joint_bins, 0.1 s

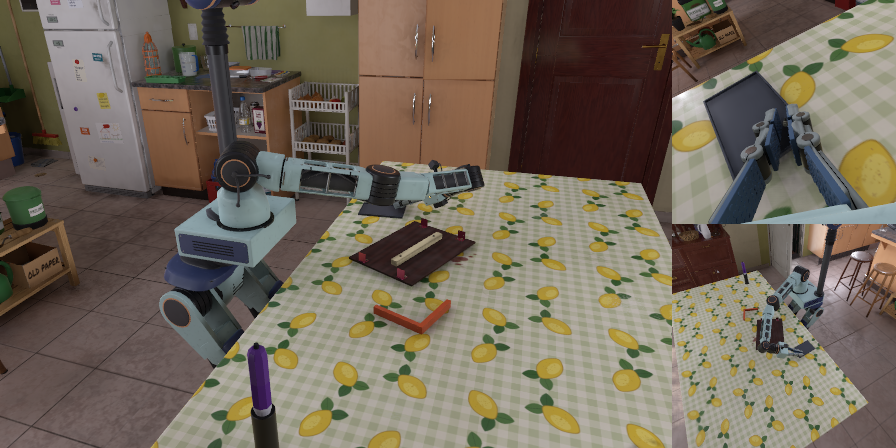R joints -18 101 87 40 143 -95 76, 332 500 24, -82 29 -50, 33 94 0, 10. Torso joints 282. Base. Camera 677 -1083 726, -31 85 -43, 94 33 -3

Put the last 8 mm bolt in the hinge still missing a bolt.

128 128 128 128 128 128 128 18 128 128 128 128
